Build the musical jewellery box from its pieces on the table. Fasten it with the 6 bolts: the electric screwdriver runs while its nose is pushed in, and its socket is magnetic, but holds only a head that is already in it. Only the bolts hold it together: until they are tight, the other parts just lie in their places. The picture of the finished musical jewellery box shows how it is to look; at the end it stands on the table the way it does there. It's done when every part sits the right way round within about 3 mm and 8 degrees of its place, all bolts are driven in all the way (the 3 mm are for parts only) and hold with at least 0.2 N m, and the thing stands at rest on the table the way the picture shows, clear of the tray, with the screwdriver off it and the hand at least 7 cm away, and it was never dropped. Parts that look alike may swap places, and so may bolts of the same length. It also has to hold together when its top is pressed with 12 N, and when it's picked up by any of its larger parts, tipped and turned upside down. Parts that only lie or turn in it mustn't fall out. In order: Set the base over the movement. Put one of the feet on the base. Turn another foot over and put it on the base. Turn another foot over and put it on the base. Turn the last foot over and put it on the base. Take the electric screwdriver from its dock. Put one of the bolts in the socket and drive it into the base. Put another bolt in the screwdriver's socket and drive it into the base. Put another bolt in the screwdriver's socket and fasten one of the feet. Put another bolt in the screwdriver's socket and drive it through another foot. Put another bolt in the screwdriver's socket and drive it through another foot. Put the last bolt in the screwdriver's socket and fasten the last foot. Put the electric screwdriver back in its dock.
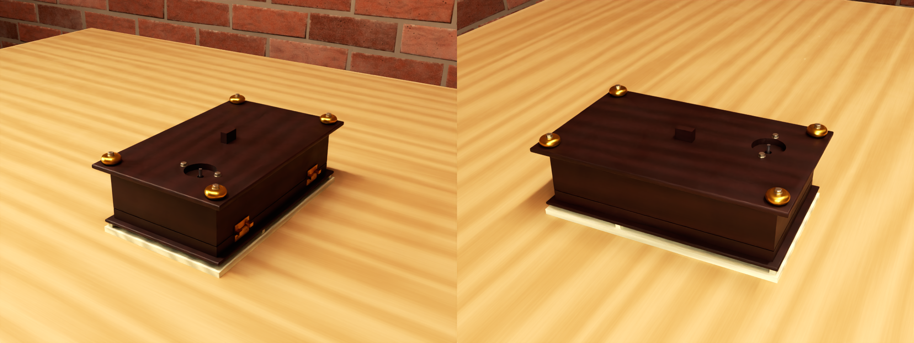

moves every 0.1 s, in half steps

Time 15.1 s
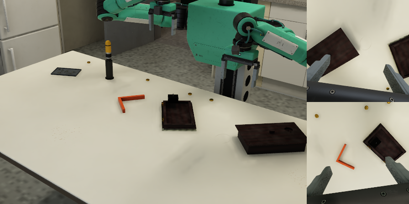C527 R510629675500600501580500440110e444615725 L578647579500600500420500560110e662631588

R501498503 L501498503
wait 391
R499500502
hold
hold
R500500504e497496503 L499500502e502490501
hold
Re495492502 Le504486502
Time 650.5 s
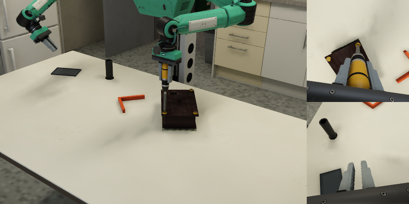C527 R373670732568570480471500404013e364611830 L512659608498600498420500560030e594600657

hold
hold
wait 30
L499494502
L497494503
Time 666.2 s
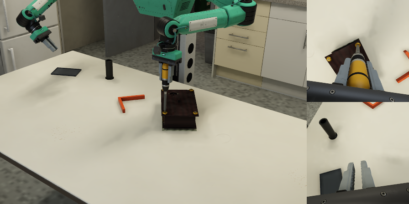C527 R373670732568570480471500404013e364611830 L512659608498600498420500560030e594600657

L499500502
L499500502
hold
L501498503
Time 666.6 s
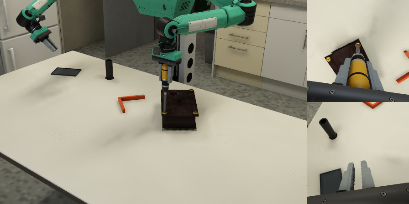C527 R373670732568570480471500404013e364611830 L512659608498600498420500561030e594600657

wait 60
L499500502
L498502504
L500504504
L501506503
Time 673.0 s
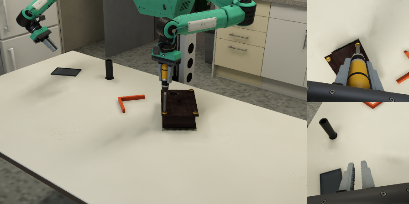C527 R373670732568570480471500404013e364611830 L512659608499600497420501561030e594600657

L501506503
L501506503
L501508503
hold
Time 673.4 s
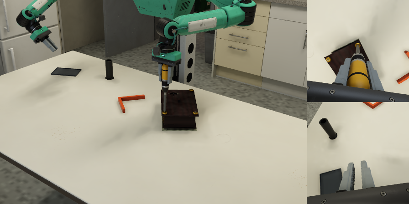C527 R373670732568570480471500404013e364611830 L512660608499600497420501560030e594600657

hold
hold
L500508500
hold
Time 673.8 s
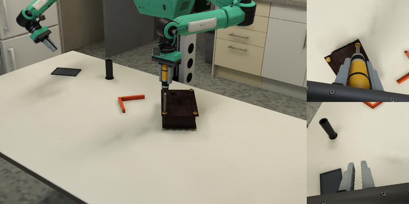C527 R373670732568570480471500404013e364611830 L512660608499600498420500560030e594600656

L499508502
hold
hold
L501508503
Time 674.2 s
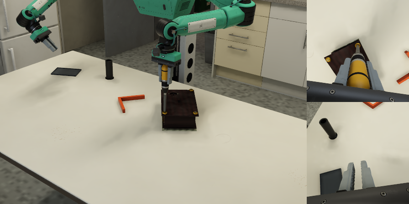C527 R373670732568570480471500404013e364611830 L512660608499600498420501560030e593600656

hold
hold
hold
L501508503
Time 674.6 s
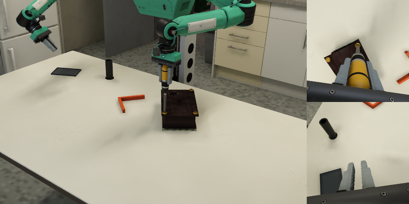C527 R373670732568570480471500404013e364611830 L512661608499600497420501560030e593600656

hold
hold
hold
hold
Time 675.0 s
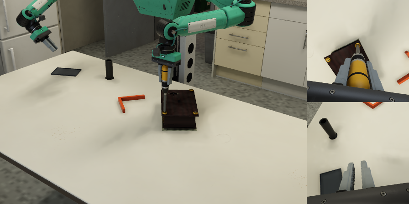C527 R373670732568570480471500404013e364611830 L512661608499600497420501560030e594600657

hold
hold
hold
hold
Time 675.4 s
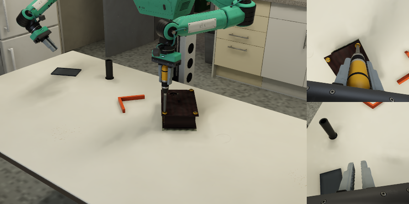C527 R373670732568570480471500404013e364611830 L512661608499600497420501560030e594601657

hold
L501508503
hold
hold
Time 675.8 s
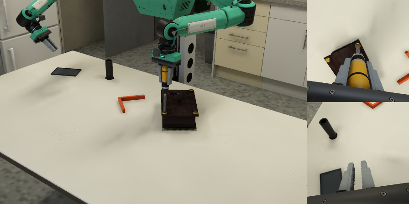C527 R373670732568570480471500404013e364611830 L512661608499600497420501560030e594601657

hold
hold
hold
hold
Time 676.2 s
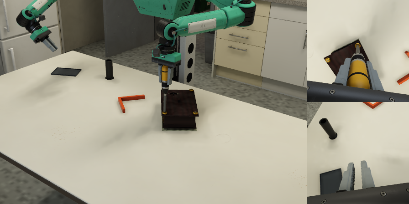C527 R373670732568570480471500404013e364611830 L512661608499600497420501560030e594601657

hold
L503506503
hold
L501508503
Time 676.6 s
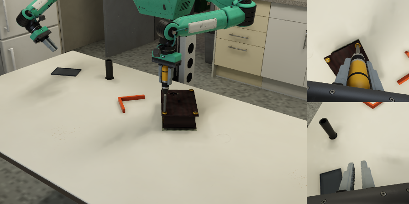C527 R373670732568570480471500404013e364611830 L512661608498600497420500560030e594601657

hold
hold
hold
L500506500
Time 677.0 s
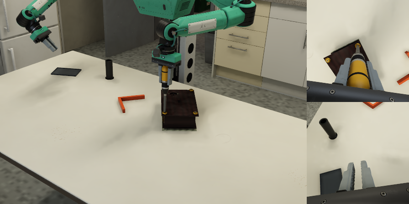C527 R373670732568570480471500404013e364611830 L512661608499600497420501560030e594601657

L500508500
hold
hold
hold
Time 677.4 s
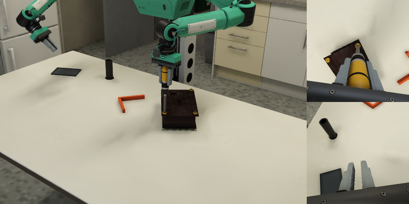C527 R373670732568570480471500404013e364611830 L512662608499600498420500560030e593601656

L502506501
hold
hold
hold
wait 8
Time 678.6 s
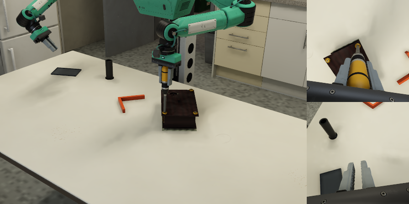C527 R373670732568570480471500404013e364611830 L512662608499600498420500560030e593601657

hold
hold
hold
hold
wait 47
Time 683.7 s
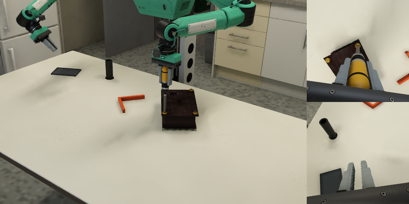C527 R373670732568570480471500404013e364611830 L512662608499600498420500560030e593601657

L502492501
L500474500
L495456513500504500500
L487440531500508500500
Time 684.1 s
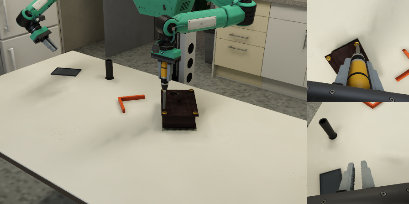C527 R373671731568570480471500404013e364611830 L511656609499600498422500562030e594600656

L473442556500514500500e495478496
L460450577500518500500
L455462590500520500500
L454472596500522500500
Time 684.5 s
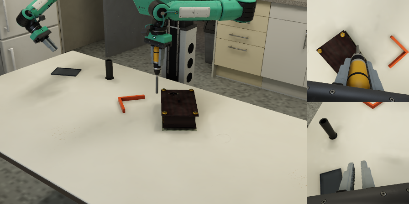C527 R373670732568570480471500404013e364611830 L504647624498600498429500571030e593596656

L453474593500526500500
L452474591502528501500
L451478593502528501500e460494488
L452482597500530500500
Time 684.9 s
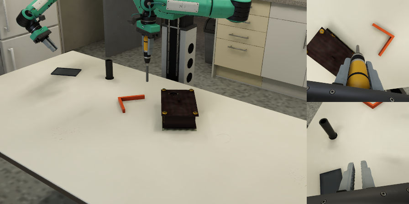C527 R373670732568570480471500404013e364611830 L492642646498600498447500585030e587595654

L450484596500534500500
L449486594500536500500
L449486594502536501500
L451488594502538501500e429496488
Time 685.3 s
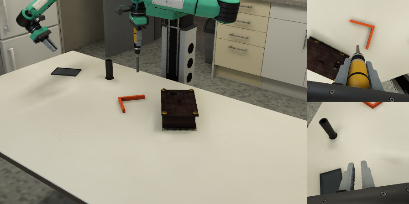C527 R373670732568570480471500404013e364611830 L482640664498600499469500595030e575596651

Re498496495 L453490593500538500500
L456490592500538500500
L455492594502536501500
L455500594502536501500
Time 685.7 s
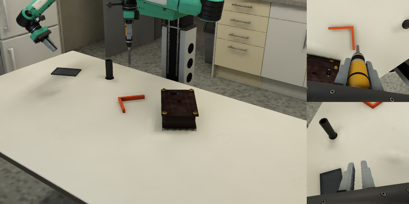C527 R373671732568570480471500404013e363610830 L471638687498600500500500600030e559594650

L453500595500534500500
L453502595500532500500
L453504595500530500500
L453506593501526503500
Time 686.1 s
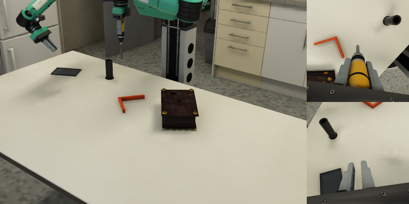C527 R373671732568570480471500404013e363610830 L460639708498600500524500597030e538596653

R504498502 L453506593501524503500
L453506595502522501500
L453508595500522500500
L456512592499520502500
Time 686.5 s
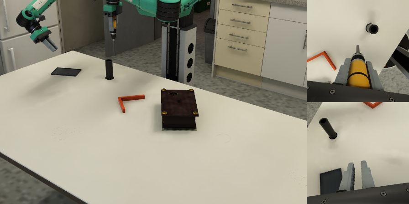C527 R373671732568570480471500404013e363610830 L449642729498600501541500591030e516597661

L459520589501514503500
L461530586501508503500
L470542563
L483552536500502500500
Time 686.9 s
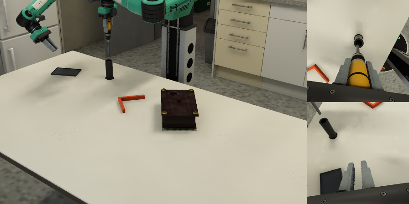C527 R373671732568570480471500404013e363610830 L441650745497600501546500589030e501602671

L494564510
L500576500e507538505
L503578497
L503574499
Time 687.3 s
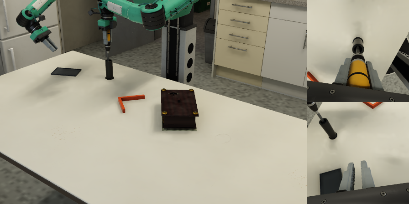C527 R373670732568570480471500404013e364610830 L440665745498600501546500589030e501610673

L502562501
L502544501
L502522501
L504506500
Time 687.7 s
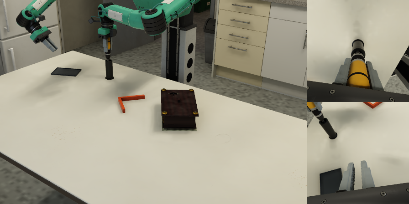C527 R373671732568570480471500404013e364610830 L440676745497600501546500589030e502616675

hold
hold
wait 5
L506504502
L507514503
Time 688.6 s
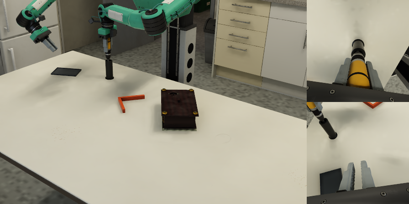C527 R373671732568570480471500404013e364610830 L440676745497600501546500589030e502616674

L507516503
L504512502
L501510503
L501508503
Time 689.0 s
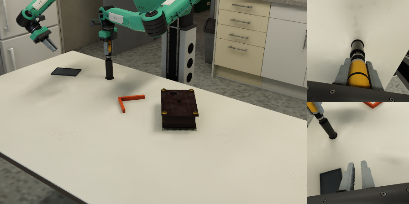C527 R373671732568570480471500404013e364610830 L440680746497600501546500589030e502618675

L504504502
hold
hold
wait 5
L501498503502500501525
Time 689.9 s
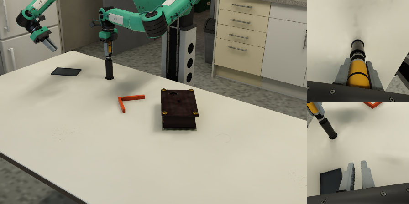C527 R373671732568570480471500404013e364610830 L440681746497600501546501589030e502619675

hold
hold
hold
L504500500
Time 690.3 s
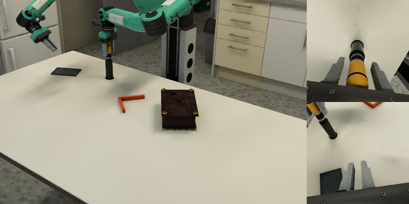C527 R373671732568570480471500404013e364610830 L440681746497600501546500589055e502619675

hold
hold
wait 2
L502488501
L504472502
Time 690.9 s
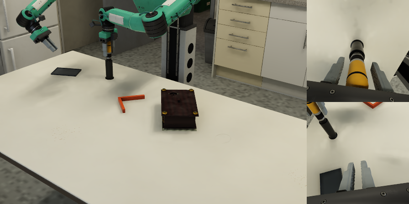C527 R373671732568570480471500404013e364610830 L440681746497600502546500589055e502619675

L504450500e492470493
L504430500
L503420499
L503422499
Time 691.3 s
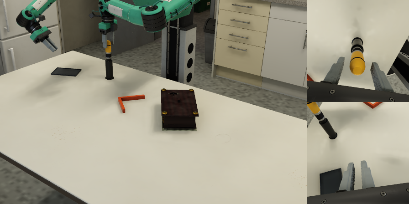C527 R373671732568570480471500404013e363611830 L441667746497600502546500589055e501611673

L504436500
L504452502
L504472502
L504490502
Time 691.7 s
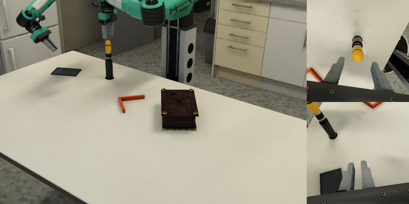C527 R373671732568570480471500404013e363610830 L441656746497600501546500589055e500606672

hold
L502498501
hold
hold
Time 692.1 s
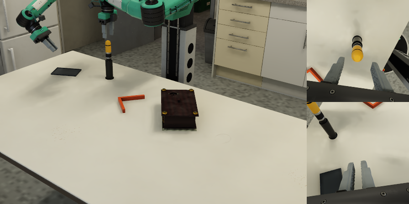C527 R373671732568570480471500404013e363611830 L441656746497600502546500589055e500606673

hold
hold
hold
hold
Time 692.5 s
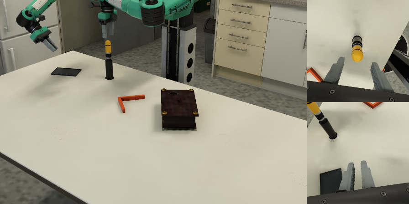C527 R373671732568570480471500404013e363611830 L441656746497600502546500589055e500606673

done
